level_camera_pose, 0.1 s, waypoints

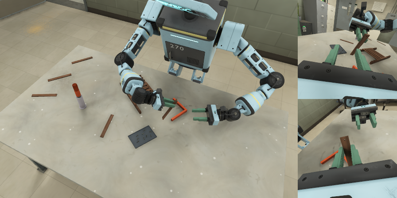R 135 940 760, 90 44 8, 12 -6 -99, 20. L 255 951 691, -100 0 1, 1 0 100, 46. Base. Camera 1118, 0 76 65, 100 0 0
R534735440590544508512494401020 L564738423400500501501500600046 B500500500

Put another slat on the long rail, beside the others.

R526742455565574515526496404000 L566738423400501501501500600046
